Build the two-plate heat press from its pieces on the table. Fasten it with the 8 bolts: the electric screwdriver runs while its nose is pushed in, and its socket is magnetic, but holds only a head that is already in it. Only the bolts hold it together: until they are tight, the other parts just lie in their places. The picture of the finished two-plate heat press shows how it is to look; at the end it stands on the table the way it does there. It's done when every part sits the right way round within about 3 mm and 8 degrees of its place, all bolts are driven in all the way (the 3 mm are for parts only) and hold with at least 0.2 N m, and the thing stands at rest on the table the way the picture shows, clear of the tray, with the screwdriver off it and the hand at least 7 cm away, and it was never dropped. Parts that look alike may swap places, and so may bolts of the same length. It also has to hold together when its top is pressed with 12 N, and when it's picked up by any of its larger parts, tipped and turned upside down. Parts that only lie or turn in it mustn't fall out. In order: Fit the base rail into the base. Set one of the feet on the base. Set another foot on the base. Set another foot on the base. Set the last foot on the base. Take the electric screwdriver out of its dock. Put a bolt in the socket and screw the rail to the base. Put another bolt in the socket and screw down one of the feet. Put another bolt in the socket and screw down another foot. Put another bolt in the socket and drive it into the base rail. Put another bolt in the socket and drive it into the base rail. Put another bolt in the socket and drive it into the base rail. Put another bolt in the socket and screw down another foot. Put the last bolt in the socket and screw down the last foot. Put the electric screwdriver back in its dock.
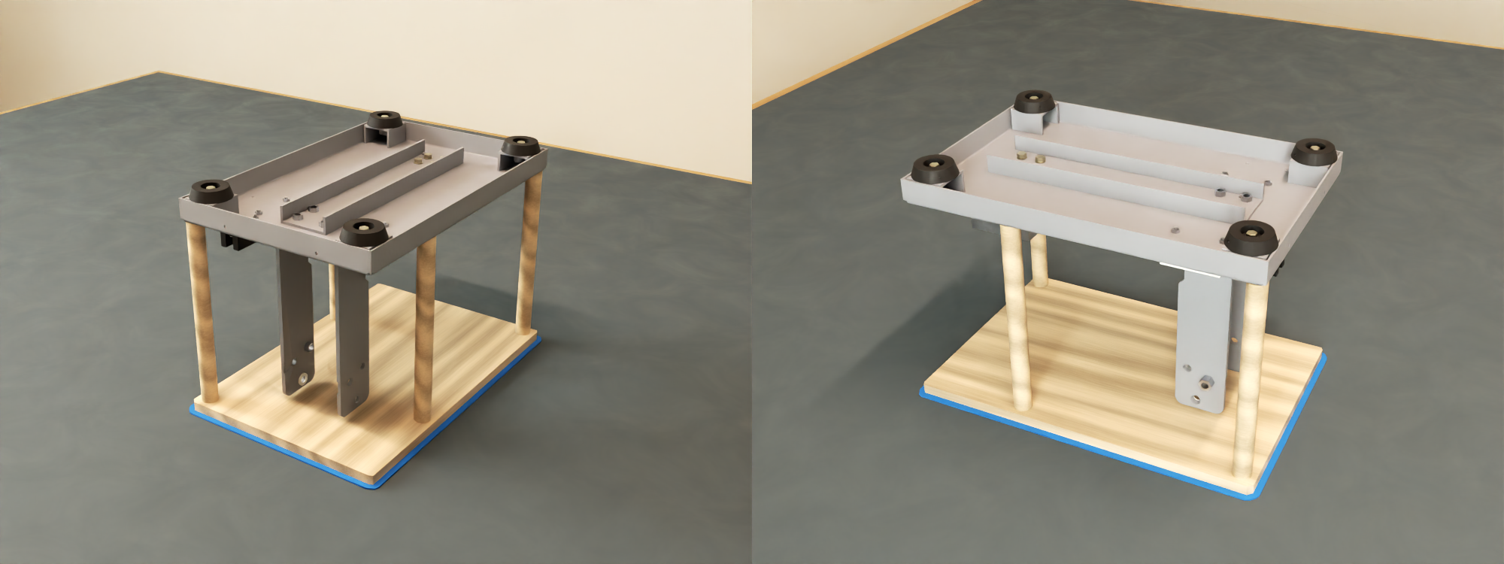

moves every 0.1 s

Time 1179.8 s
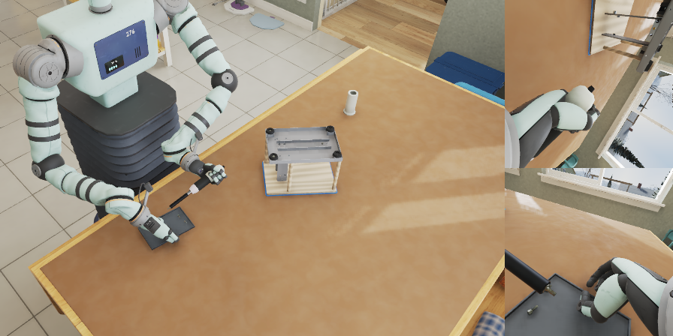C546 R440780452536586536565504424003t514528591i515551592m506537562e344745490 L475749483556451433450416520000t531446586i517471562m505472560e475721568

hold
hold
Li501491479
hold
hold
Lm501488486
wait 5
Lm500488486
hold
hold
R499496498 L498496500
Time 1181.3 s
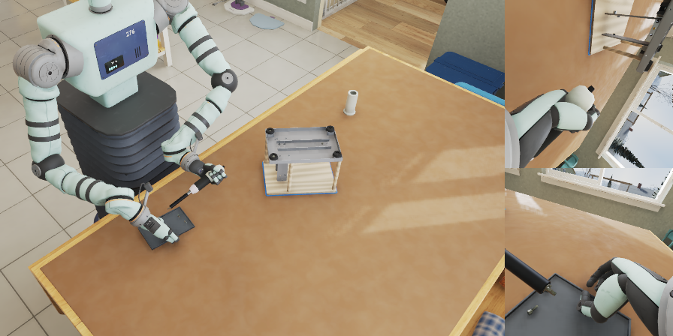C546 R440779452536586536565504424003t514528591i515551592m506537562e344745490 L475749483556451433450416520000t531446586i516471562m505472560e475721568

R498492492 L494494497
R496489487 L492492494
R496488486 L492492494
R497490490 L493494496
R498494496 L497496499m500488486
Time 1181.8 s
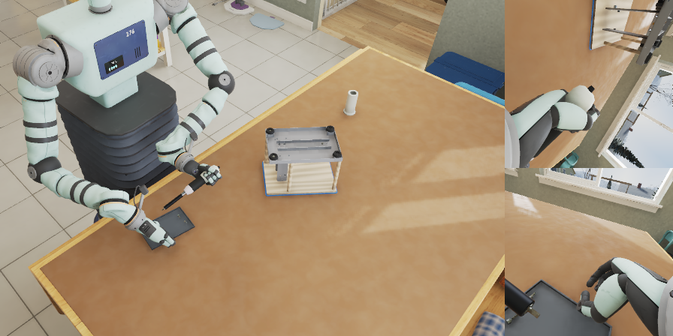C546 R438775446536586536565504424003t514528591i515551592m506537562e343743485 L471747480556451433450416520000t531446586i516471562m505472560e472721566

hold
R500498501
hold
hold
L499498501
hold
